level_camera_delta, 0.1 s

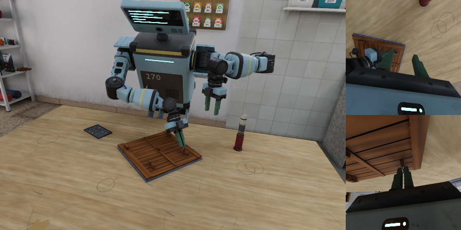R 72 587 954, 33 82 -47, 82 -1 57, 6. L 201 402 965, 0 100 -1, 58 0 -82, 50. Base. Camera 646, 2 41 91, 100 -4 0

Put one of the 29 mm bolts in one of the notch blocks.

R501504500500500500494 B500500500
